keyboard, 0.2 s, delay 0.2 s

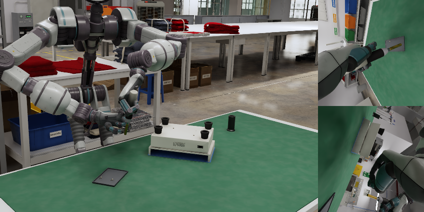R -145 588 1713, 51 17 -84, 86 -12 50, 0, tips 25 50 133, 28 66 135, 9 54 85. L -64 455 1516, 51 74 -45, 82 -25 52, 0, tips 85 -118 98, 31 -51 99, 7 -52 90. Base. Camera 715, 1 26 97, 100 -3 0

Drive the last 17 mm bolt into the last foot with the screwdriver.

-
